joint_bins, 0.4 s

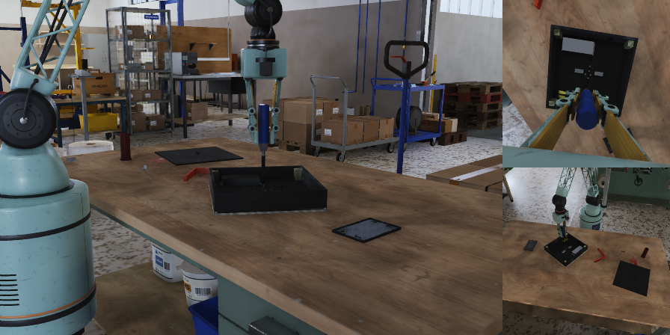R joints 62 21 119 0 40 -78, 320 -543 198, 0 -1 -100, 28 -96 1, 31. Torso joints 5. Base. Camera -1076 -732 419, 96 15 -22, 16 -99 0

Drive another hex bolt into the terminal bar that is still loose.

140 120 146 128 117 116 0 128 128 128 128
